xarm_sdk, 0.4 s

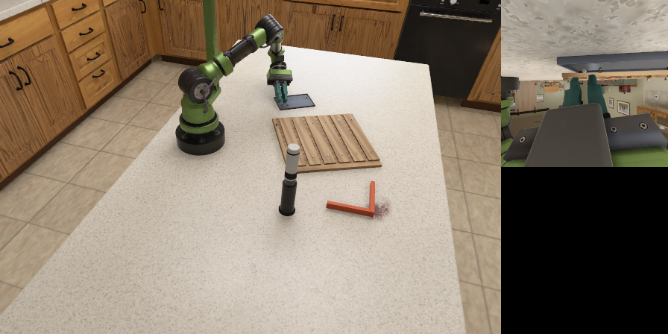R 216 316 32, 34 -78 -53, 87 47 -14, 14. Camera 465 -930 772, -22 72 -66, 95 30 1
arm.set_servo_cartesian([216.4, 316.1, 31.6, -165.5, 57.0, 130.7])
arm.set_gripper_position(127)

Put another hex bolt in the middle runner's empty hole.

arm.set_servo_cartesian([218.0, 315.8, 23.5, -165.5, 57.0, 130.5])
